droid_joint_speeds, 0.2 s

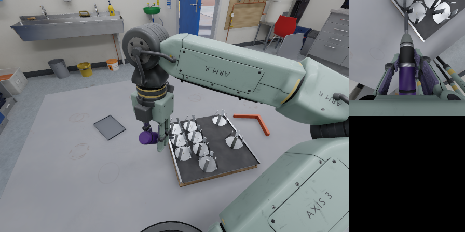R joints 67 113 -59 127 -49 99 101, 516 35 206, -6 2 -100, -51 -86 2, 32. Torso joints 566. Base. Camera 239 -4 542, 74 -3 -67, -4 -100 0

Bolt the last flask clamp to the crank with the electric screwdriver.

[0.17, -0.01, -0.05, -0.18, 0.17, 0.02, 0.35, 0.83, -0.001, 0.000, 0.000, 0.00]
